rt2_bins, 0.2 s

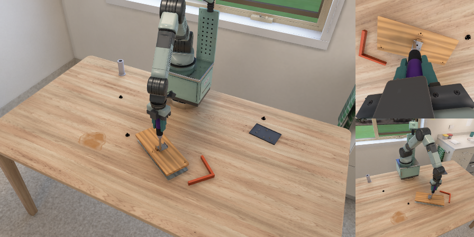R 483 94 213, 0 0 -100, -8 -100 0, 30. Camera 1369 608 1160, -68 -32 -66, -44 90 1

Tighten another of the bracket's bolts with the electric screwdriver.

0 128 128 128 128 128 128 255
